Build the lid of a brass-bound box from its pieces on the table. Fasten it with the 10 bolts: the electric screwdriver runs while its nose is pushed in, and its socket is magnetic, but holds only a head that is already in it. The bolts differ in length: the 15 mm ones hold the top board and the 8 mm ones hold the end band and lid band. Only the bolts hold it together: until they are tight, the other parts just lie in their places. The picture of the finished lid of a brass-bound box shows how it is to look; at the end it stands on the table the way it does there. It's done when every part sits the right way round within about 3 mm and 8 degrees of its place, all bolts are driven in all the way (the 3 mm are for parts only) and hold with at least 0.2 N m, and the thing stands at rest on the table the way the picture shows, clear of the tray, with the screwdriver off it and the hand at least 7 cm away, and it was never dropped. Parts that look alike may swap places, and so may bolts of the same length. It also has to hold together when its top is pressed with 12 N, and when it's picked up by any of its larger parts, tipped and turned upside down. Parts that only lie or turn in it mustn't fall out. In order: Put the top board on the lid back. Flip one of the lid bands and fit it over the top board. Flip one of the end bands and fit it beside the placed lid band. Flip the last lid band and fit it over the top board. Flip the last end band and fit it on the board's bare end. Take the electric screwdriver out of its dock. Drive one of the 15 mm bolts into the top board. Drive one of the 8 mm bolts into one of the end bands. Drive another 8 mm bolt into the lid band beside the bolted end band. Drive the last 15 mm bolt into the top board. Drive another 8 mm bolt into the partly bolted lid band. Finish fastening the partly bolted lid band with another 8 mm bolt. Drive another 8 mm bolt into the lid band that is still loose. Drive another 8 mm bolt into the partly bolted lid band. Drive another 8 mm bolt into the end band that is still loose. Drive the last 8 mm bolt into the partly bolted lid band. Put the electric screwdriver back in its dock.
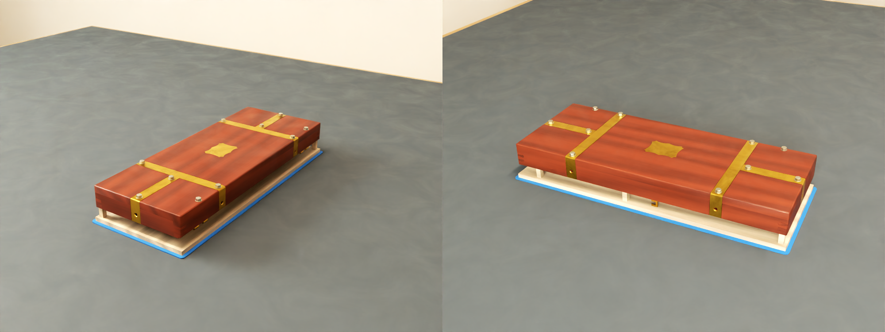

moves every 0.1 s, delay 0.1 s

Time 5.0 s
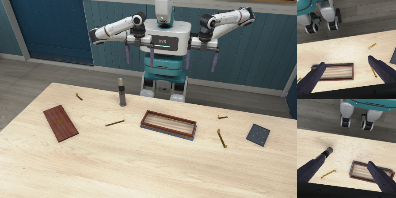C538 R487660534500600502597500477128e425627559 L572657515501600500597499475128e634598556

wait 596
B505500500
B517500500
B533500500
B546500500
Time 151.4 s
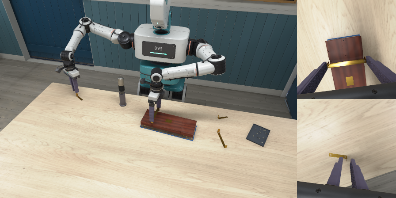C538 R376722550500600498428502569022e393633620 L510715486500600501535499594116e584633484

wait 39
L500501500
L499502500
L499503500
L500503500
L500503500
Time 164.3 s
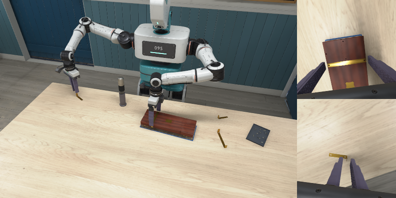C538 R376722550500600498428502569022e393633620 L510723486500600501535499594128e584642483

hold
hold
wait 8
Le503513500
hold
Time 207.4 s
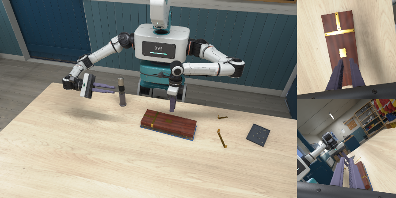C538 R454669482597498476484571431013e394679572 L537703480500600501535499594019e612640490

L524505494
L514503496
L506502498
hold
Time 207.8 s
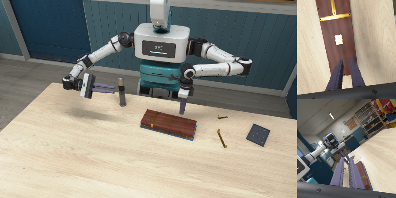C538 R454670482597498476484571431013e394679572 L548704478500600501535499594019e621641495

L500500500
hold
hold
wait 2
R499500501500500502500
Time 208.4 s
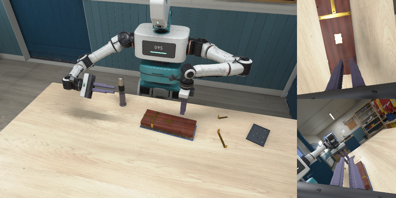C538 R454669482597498476484571431013e394679572 L548705478500600501535499594019e622641495

R499499501500501503500
R498499503500502506500
R496498505501503510500
R495497506501504513500
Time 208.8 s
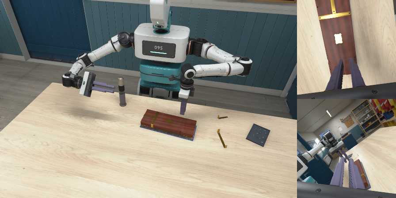C538 R453669483596505474478569432013e393677573 L548705478500600501535499594019e622641495

R494497507501505516500
R493497508501505517500
R492497509502505518500
R492498510502505518500
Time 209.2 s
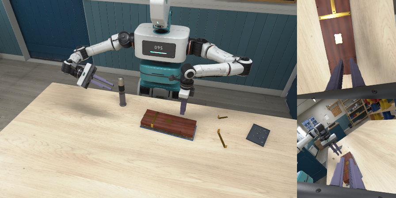C538 R451667487590528467457563435013e388667579 L548705478500600501535499594019e621641495

R491498510502505518500
R491499511502504518500
R490499511502504519500
R490500512502504519500
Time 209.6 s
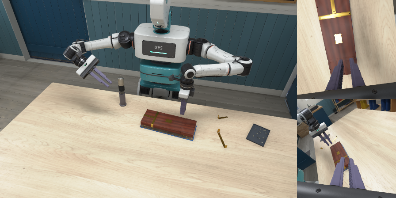C538 R447666491576553462436550441013e386658584 L548705478500600501535499594019e621641495

R490500512502504518500
R489501512502504518500
R489502512503503518500
R490503512503503518500
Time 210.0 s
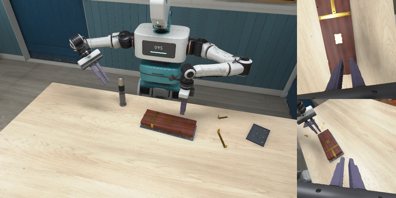C538 R443667496556573460421531447013e385653585 L548705478500600501535499594019e621641495

R490503511503503518500
R490502510503503515500
R492502509502502512500
R495502507502501508500
